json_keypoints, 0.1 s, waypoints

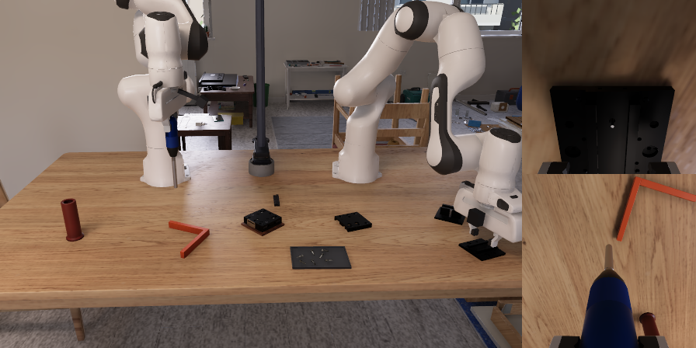R 400 -261 309, 0 0 -100, 98 -17 0, 35. L 577 568 43, 1 0 -100, 94 33 1, 47. Camera 1541 -49 631, -92 3 -38, 3 100 0
{"right": {"points": [400.9, -260.5, 428.8, 373.5, -255.8, 308.9, 427.3, -265.2, 308.7]}, "left": {"points": [575.9, 568.0, 163.0, 608.5, 579.1, 43.2, 545.4, 557.2, 42.7]}}

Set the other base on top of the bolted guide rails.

{"right": {"points": [400.6, -260.0, 429.6, 390.3, -258.3, 309.6, 410.0, -261.7, 309.5]}, "left": {"points": [576.9, 569.1, 160.0, 609.3, 580.6, 40.2, 546.2, 558.3, 39.7]}}
